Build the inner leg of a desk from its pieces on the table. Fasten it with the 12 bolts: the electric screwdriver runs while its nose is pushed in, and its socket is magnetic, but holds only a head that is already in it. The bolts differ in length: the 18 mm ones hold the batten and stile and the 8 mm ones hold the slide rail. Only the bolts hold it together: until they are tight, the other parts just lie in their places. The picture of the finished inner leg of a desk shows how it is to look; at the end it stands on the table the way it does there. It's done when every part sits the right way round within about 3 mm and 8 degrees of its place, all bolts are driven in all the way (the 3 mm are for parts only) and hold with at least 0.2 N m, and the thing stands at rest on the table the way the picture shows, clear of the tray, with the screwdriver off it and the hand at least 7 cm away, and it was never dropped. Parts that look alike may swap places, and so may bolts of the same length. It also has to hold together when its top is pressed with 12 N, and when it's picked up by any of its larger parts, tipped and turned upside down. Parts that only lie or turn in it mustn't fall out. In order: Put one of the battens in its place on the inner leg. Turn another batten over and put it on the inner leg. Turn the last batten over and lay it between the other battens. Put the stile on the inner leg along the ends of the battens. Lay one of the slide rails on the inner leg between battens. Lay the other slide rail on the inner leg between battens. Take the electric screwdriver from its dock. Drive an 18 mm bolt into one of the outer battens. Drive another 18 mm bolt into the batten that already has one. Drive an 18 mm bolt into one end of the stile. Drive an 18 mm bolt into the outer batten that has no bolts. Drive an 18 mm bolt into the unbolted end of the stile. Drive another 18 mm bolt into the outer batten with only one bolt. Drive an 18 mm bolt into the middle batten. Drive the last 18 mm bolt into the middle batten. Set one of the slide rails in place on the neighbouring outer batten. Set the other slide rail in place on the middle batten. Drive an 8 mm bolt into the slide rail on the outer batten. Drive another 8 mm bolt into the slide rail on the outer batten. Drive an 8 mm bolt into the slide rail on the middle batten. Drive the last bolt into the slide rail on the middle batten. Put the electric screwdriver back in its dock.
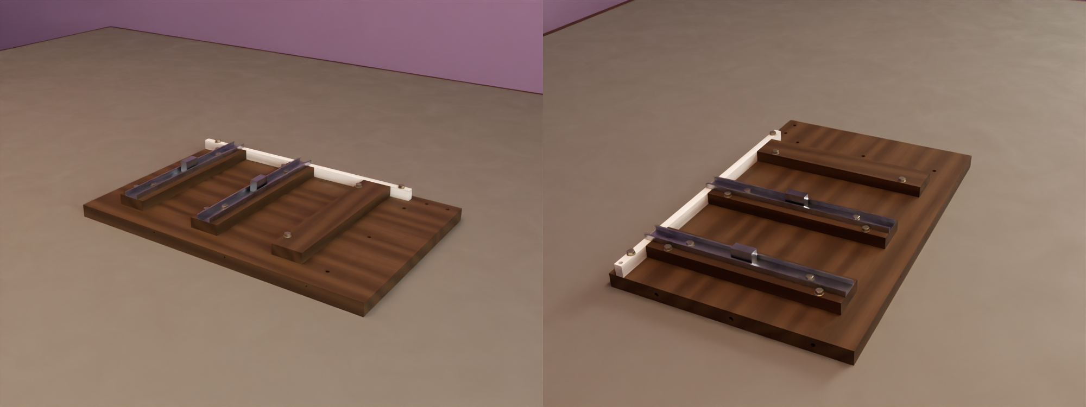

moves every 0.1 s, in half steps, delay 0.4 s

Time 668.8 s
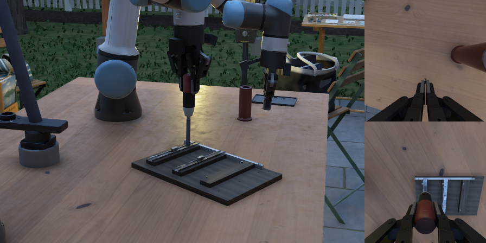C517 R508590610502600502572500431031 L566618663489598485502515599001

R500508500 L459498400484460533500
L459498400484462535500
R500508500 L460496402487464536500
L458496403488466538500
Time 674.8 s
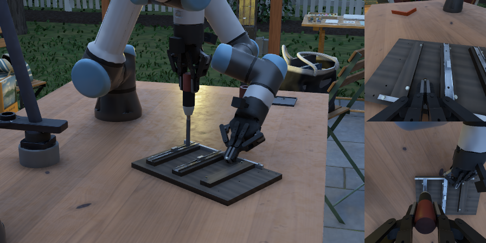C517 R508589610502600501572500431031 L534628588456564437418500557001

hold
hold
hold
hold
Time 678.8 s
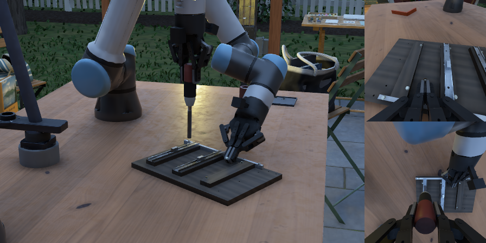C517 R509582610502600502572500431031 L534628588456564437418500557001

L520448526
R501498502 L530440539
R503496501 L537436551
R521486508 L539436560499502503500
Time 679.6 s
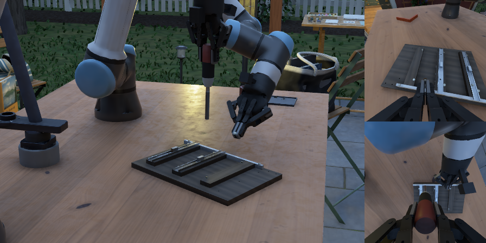C517 R521571614502600502572500431031 L540613597457565437417500556001

R558470519 L498526557454534550500
R550482516 L497530549454530550500
R540492513 L500528541457524542500
R524506509 L500520526469516529500
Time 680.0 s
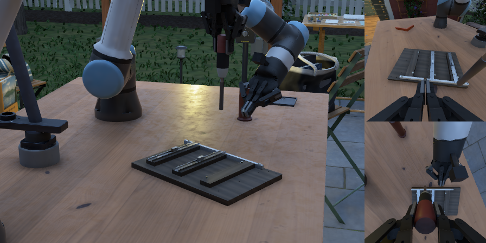C517 R531565618502600501572500431031 L546605610445553436423497564001

R511518506 L498514516482508519500
R503516503 L498506505
R500508500 L501504502497502503500
L500500500
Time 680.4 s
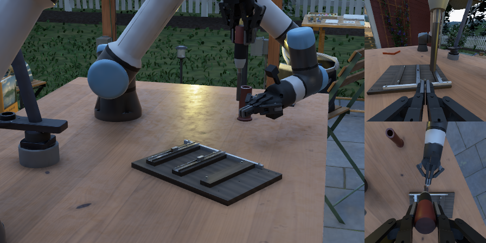C517 R542561622502600502572500431031 L545610621421512439439498579001

hold
hold
hold
hold
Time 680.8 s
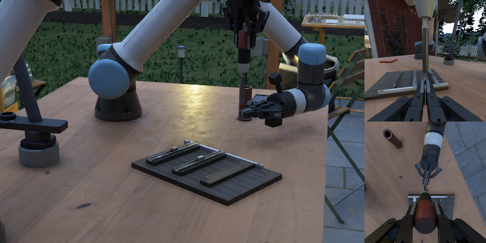C517 R544564622502600502572500431031 L545611623419500441441500581001

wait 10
R500502500
R500504500
R500508500
R500512500
R500514500
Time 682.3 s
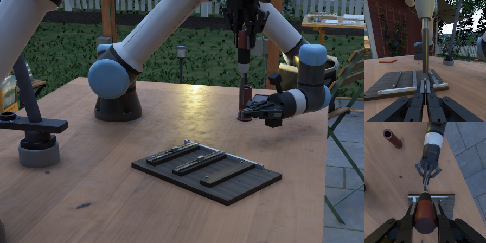C517 R544564622502600502572500431031 L545611623419500442442500581001

R497514499
R497512499
R500510500
R500512500
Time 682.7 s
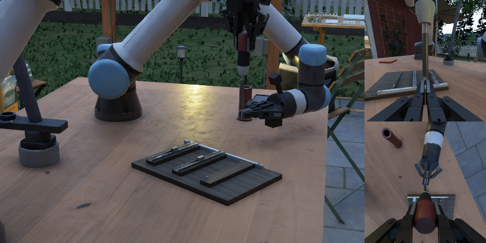C517 R544566622502600502572500431031 L545611623419500442442500581001

R500510500
R500510500
hold
R500506500
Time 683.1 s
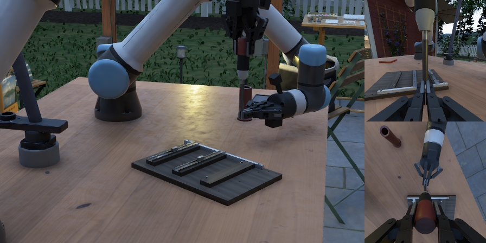C517 R543568622502600502572500431031 L545612623419500442442500581001

R500500500
R500498500
R497498499
R497498499
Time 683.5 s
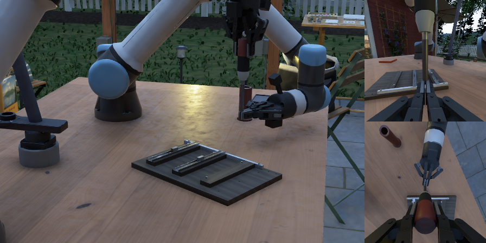C517 R544569622502600502572500431031 L545612623419500442442500581001

hold
R500500500499500503500
hold
hold
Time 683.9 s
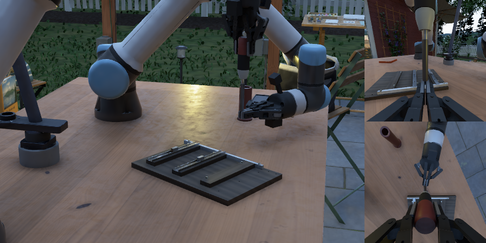C517 R544568622502600502572500431031 L545611623419500442442500581001

hold
L500500500500500500503
hold
hold
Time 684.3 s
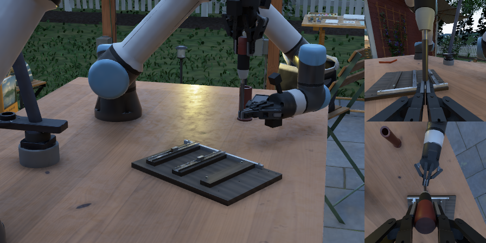C517 R544568622502600502572500431031 L545611623419500442442500581001

hold
R500494500
R500486500
R500480500
R502478499
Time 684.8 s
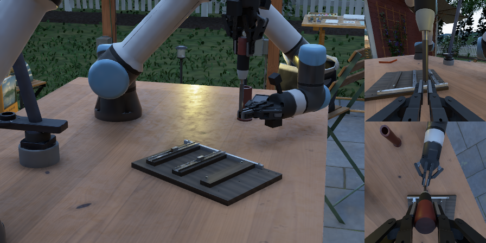C517 R543568622501600501572500431031 L545611623419500442442500581008

R502484499
R500492500
hold
hold
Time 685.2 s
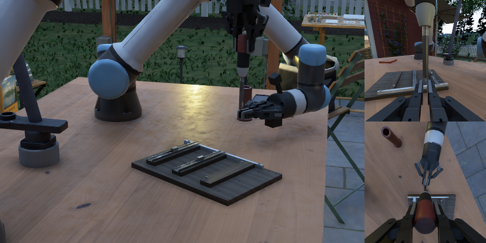C517 R543566622502600502572500431031 L545611623419500442442500581008

hold
hold
hold
hold
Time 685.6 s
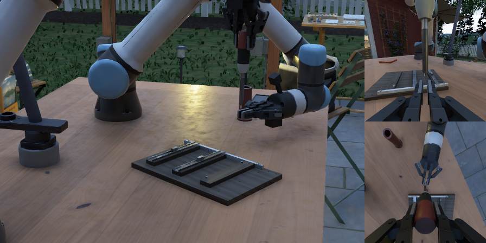C517 R543564622501600502572500431031 L545611623419500442442500581008

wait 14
L503500501
R500496500 L504500505
R494496496 L511500511503500501500
R483496490 L522500521505500502500
R465500480 L530500539517500504503
R444508470 L535502561533500506503
R429514461 L538504577550498509503
R420518456 L539508590564494512497
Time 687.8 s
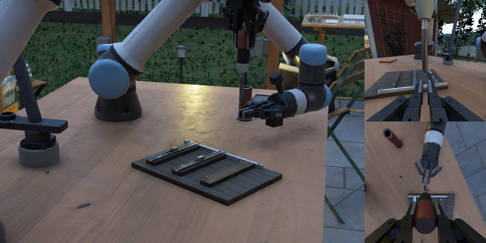C517 R543564622501600501572500431031 L546611624419500442442499581008

R418520455 L536506594573490512500
R413524455 L535506598577486513500
R415526454 L535506598576482511500
R416526451 L536506600578478510500
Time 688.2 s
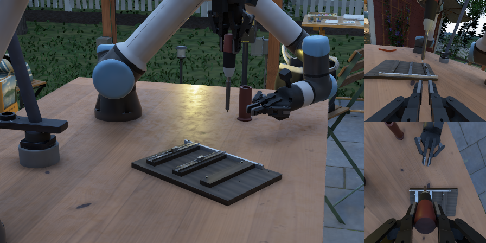C517 R532566616502600502572500431031 L554612637419510442442478578011

R419524452 L535504596576474509500
R419526452 L535506596575470507500
R430528458 L533508597573466508500
R446530466 L534508599572462506500
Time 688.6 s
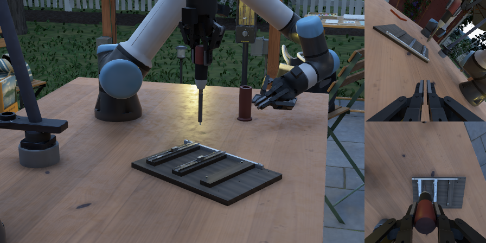C517 R514572605502600502572500431031 L561614658423533446439436547005

R465530478 L535506598569460503500
R483528490 L534506594565456500500
R494524496 L537506597565452498500
R499514498 L539504596562450497500
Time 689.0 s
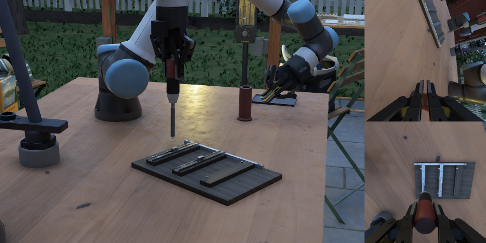C517 R497578595502600502572500431031 L569615679431556454441420492005

R500504500 L538504595559448495500
L539504596560444492500
L537506597554440490500
L535506596551438487500
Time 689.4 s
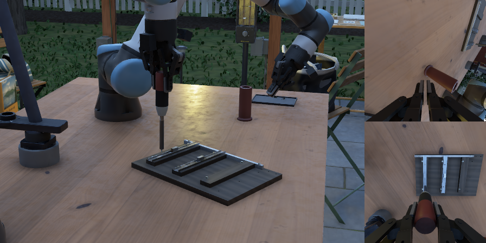C517 R492585592501600502572500431031 L576617701443575465456437437005

L530510590544444486500
L528518575536452487500
L523526558528464488500
L513530536517478493500
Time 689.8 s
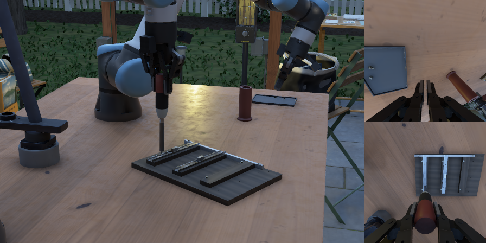C517 R492585592501600502572500431031 L584617722459589479489472405005

L507526517508490494500
L502520504
L500510500
hold
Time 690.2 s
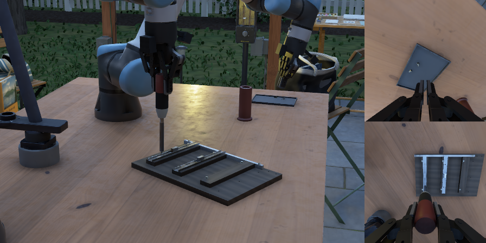C517 R492585592501600502572500431031 L590621738472596491524497403005

hold
hold
hold
hold
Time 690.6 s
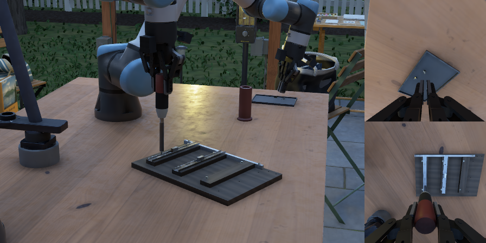C517 R492585592501600502572500431031 L591625741475596493528500404005

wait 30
L500502500501500497500
R499500498 L497506499503502488500
R497502497 L494512501505504476500
R493502494 L492518501509504466500
R493504494 L492524501509504466500
R497504497 L494520502507502480500
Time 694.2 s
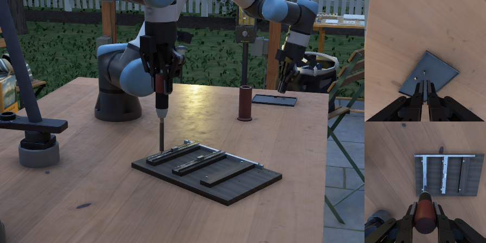C517 R492585592501600502572500431031 L591626741476597493528500404005

R497504499 L498514501
R500504500 L504508500501502497500
R500504500 L507504501500508500500
R497504499 L508502503500522500500
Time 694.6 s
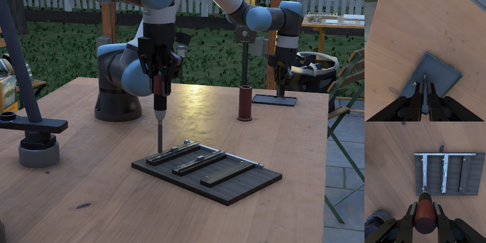C517 R491586591501600502572500431031 L590629741496600499525500403005

L509500505500534500500
L511500506500540500500
L511500506500542500500
L510500502500544500500
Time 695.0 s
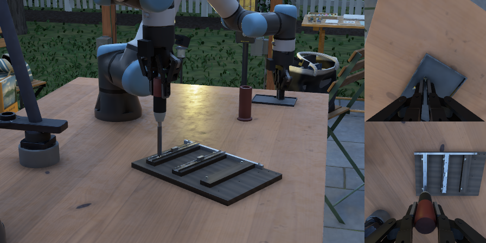C517 R491587591501600502572500431031 L590631741499600500523500403005

L513500501500540500500
L518500497500530500500
L522502495500520500500
L525500493
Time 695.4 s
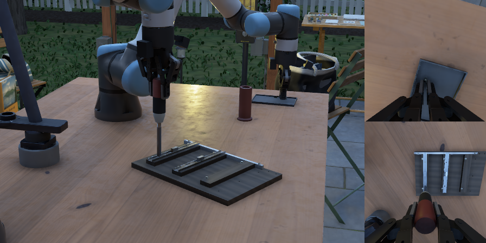C517 R490588591502600502572500431031 L592631742499600500494500400005

L525500493
L517500495
L512500497
hold
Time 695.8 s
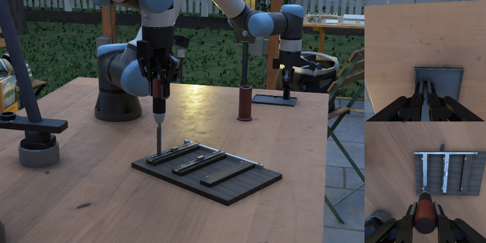C517 R490588591501600502572500431031 L596632742499600501470500404005

L506500498499500498497
hold
L504500498
hold
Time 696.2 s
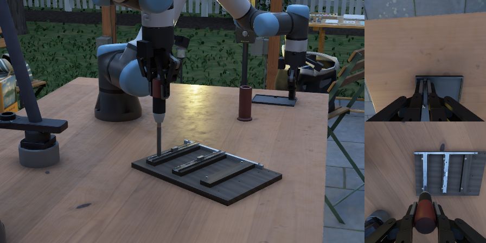C517 R490588591501600502572500431031 L600631741499600501470500405005

hold
hold
hold
hold
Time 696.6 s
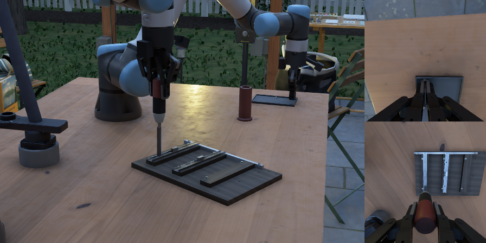C517 R490588591501600502572500431031 L600632741499600500470500405001

hold
hold
hold
hold
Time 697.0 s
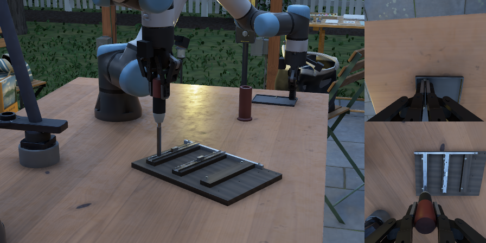C517 R490588591501600502572500431031 L600632741499600500470500405001

hold
hold
hold
hold
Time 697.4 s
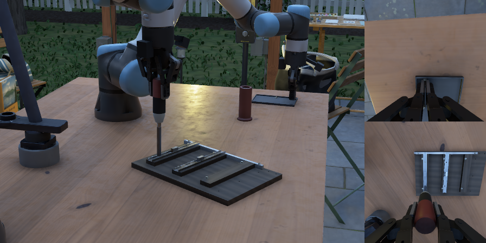C517 R490588591501600502572500431031 L600632741499600500470500405001

R502500499
R502502499
hold
hold
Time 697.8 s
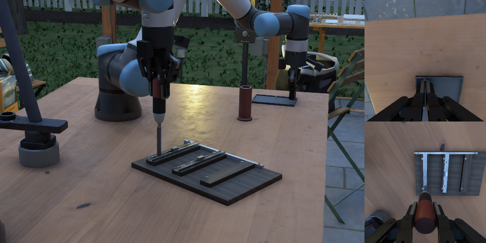C517 R490588591501600502572500431031 L600632741499600500470500405001

hold
hold
hold
hold
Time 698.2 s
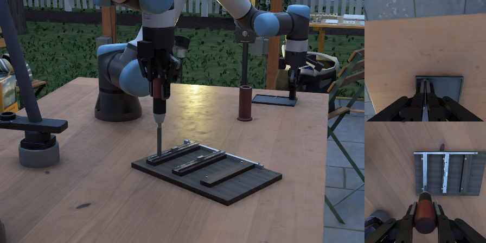C517 R490588591501600502572500431031 L600632741499600500470500405001

hold
hold
hold
hold
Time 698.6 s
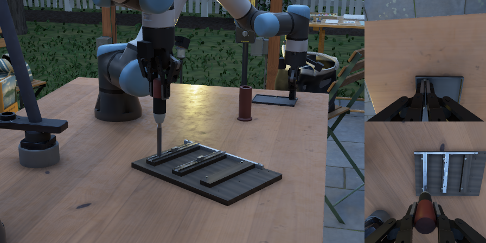C517 R490588591501600502572500431031 L600632741499600500470500405001

hold
hold
hold
hold
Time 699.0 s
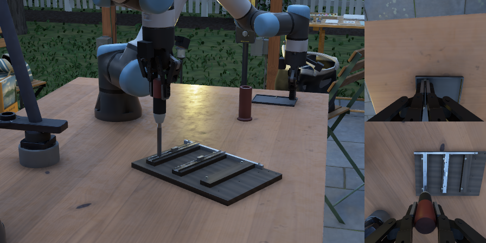C517 R490588591501600502572500431031 L600632741499600500470500405001

hold
R500498500
hold
hold
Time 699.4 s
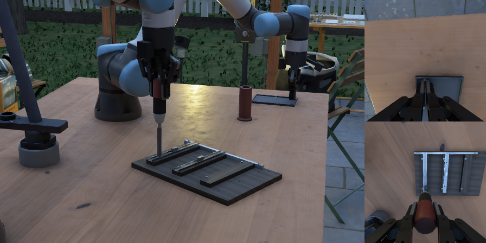C517 R490588591501600502572500431031 L600632741499600500470500405001

R500500500
R500502500
hold
hold
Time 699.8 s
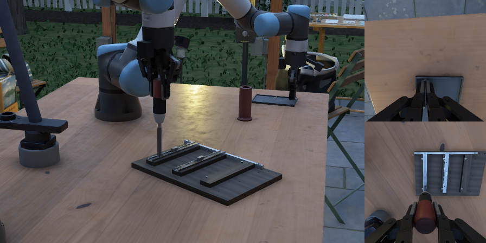C517 R490588591501600502572500431031 L600632741499600500470500405001

hold
hold
hold
hold
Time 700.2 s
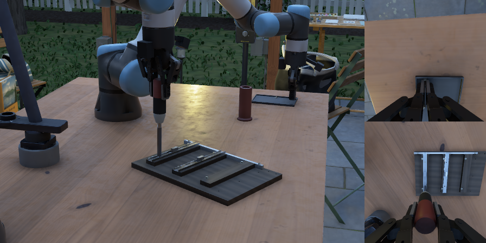C517 R490588591501600502572500431031 L600632741499600500470500405001

hold
hold
hold
hold
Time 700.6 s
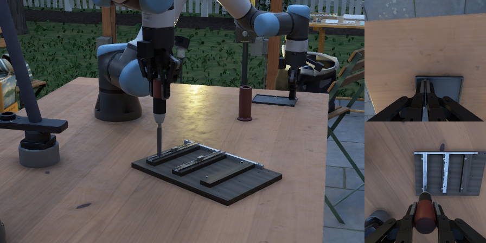C517 R490588591501600502572500431031 L600632741499600500470500405001

hold
hold
hold
hold
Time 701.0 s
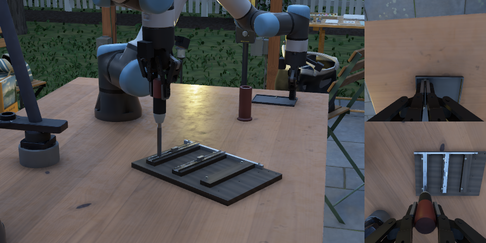C517 R490588591501600502572500431031 L600632741499600500470500405001

hold
R499500498
hold
hold
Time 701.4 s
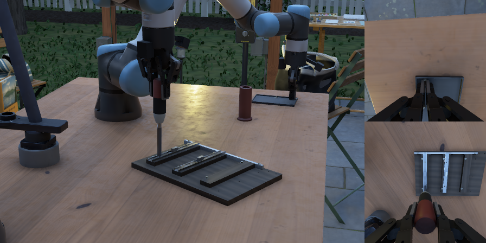C517 R490588591501600502572500431031 L600632741499600500470500405001

hold
R500502500
hold
hold
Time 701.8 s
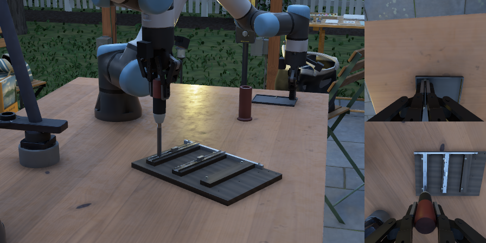C517 R490588591502600502572500431031 L600632741499600500470500405001

hold
hold
hold
hold
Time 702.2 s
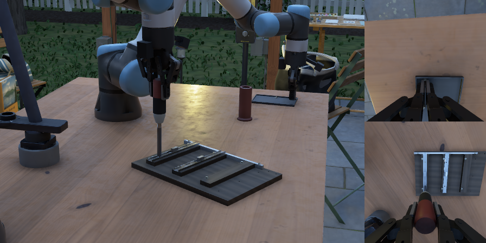C517 R490588591502600502572500431031 L600632741499600500470500405001

hold
hold
hold
hold
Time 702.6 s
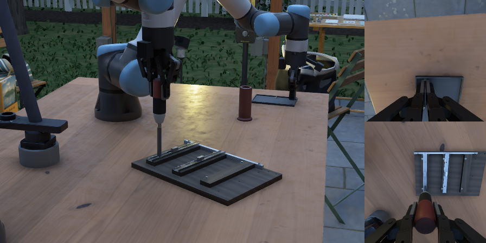C517 R490588591502600502572500431031 L600632741499600500470500405001

hold
hold
hold
hold
